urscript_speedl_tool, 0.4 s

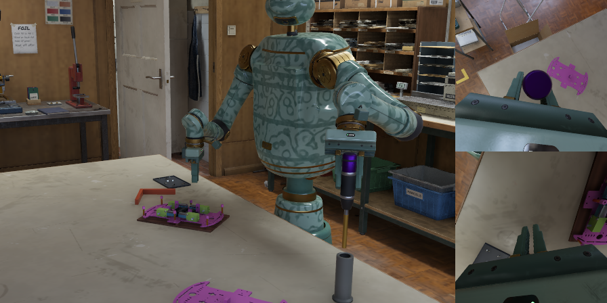R -113 547 1921, 0 100 1, -14 1 -99, 10. L 269 346 1182, -11 84 -53, -98 0 20, 32. Base. Camera 626, 0 23 97, 100 -1 0

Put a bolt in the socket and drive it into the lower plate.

speedl(in_tool([-0.085, -0.150, 0.035, 0.00, -0.01, -0.45]), a=5) # right
rq_move(232) # right
speedl(in_tool([-0.112, 0.126, -0.058, -0.16, -0.09, 0.10]), a=5) # left
rq_move(205) # left
set_base([0.000, 0.000, 0.000])
